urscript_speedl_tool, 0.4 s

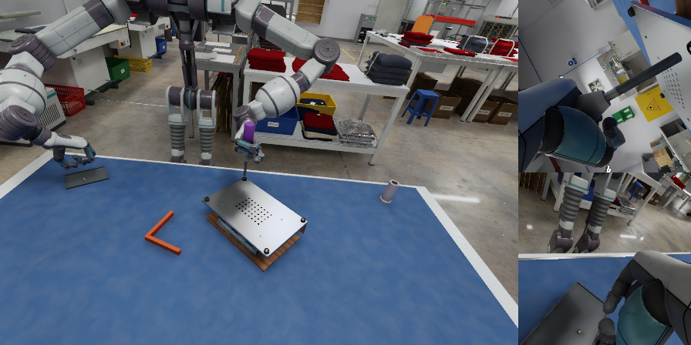R -632 625 787, -1 100 0, 74 1 67, 0, tips 24 43 133, 27 73 135, 9 55 93. L 63 457 718, 72 2 -69, 69 8 72, 0, tips 48 -74 129, 29 -47 85, 8 -47 83. Base. Camera 1461, 6 60 80, 100 -10 0

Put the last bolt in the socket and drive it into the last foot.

speedl(in_tool([0.000, 0.000, 0.013, -0.01, 0.02, 0.00]), a=5) # right
rq_move(255) # right
set_thumb([0.000, 0.000, 0.000]) # right
set_index([0.000, 0.000, 0.000]) # right
set_middle([0.000, 0.000, 0.000]) # right
speedl(in_tool([0.000, 0.000, 0.000, 0.00, 0.00, 0.00]), a=5) # left
rq_move(255) # left
set_thumb([0.000, 0.000, 0.000]) # left
set_index([-0.001, 0.000, 0.000]) # left
set_middle([0.000, 0.000, 0.000]) # left
set_base([0.000, 0.000, 0.000])
